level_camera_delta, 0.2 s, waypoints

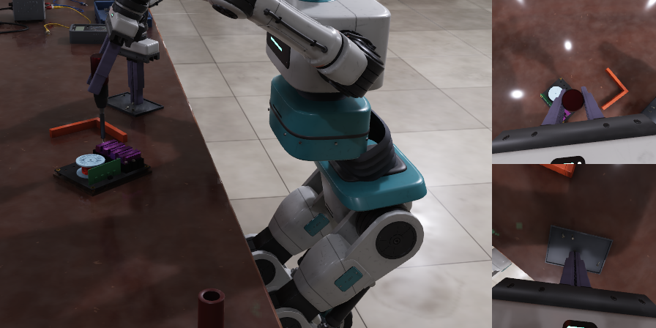R -259 743 1989, 1 100 2, -79 0 61, 2. L -300 575 1623, -42 91 -9, -22 0 98, 37. Base. Camera 758, 2 42 91, 100 -4 0

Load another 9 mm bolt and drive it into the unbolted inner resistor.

R500489499499500500498 L499503501500500500488
